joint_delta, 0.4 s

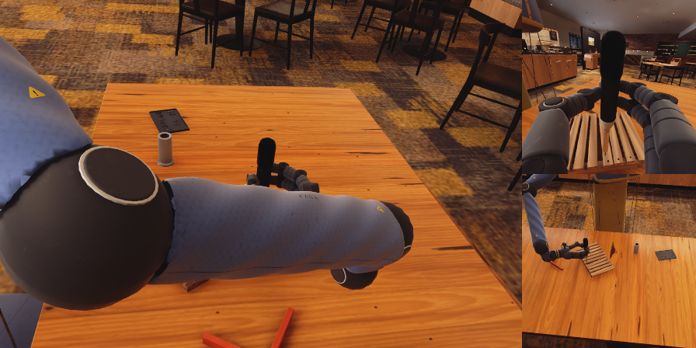R joints 44 60 -67 71 -68 75 88, 663 -402 207, -6 100 -1, 100 6 0, 21, tips 0 -22 175, 15 22 177, -15 22 177. Torso joints 857. Base. Camera 274 -962 708, 46 67 -58, 86 -50 10

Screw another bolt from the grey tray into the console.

R525489459475498517481485t500518492i500486495m500484494 B500500500
